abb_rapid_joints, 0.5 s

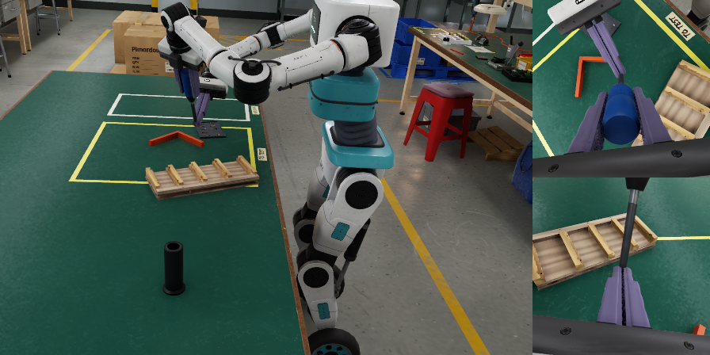R joints 55 44 -77 94 -72 36 -55, 488 -14 120, 15 82 -55, 98 -18 0, 1. L joints 73 30 -59 85 -87 92 -66, 503 64 247, -8 -45 -89, -88 44 -15, 35. Torso joints 391. Base. Camera 314 1519 724, -4 -89 -46, -100 0 7
T_ROB_R: MoveAbsJ [54.7,43.5,-76.7,94.4,-72.2,36.3,-55.2], vmax, fine, tool0;
T_ROB_R: g_MoveTo 1.2;
T_ROB_L: MoveAbsJ [72.5,29.5,-59.1,84.9,-87.2,92.0,-66.4], vmax, fine, tool0;
T_ROB_L: g_MoveTo 35.3;
Set_torso [391.1];
Set_base [0.0,0.0,0.0];

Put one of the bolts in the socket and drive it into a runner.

T_ROB_R: MoveAbsJ [54.7,43.5,-76.6,94.5,-71.9,36.3,-55.4], vmax, fine, tool0;
T_ROB_R: g_MoveTo 0.0;
T_ROB_L: MoveAbsJ [72.6,29.5,-59.3,85.0,-87.1,91.9,-64.1], vmax, fine, tool0;
T_ROB_L: g_MoveTo 0.2;
Set_base [-0.1,0.0,0.0];
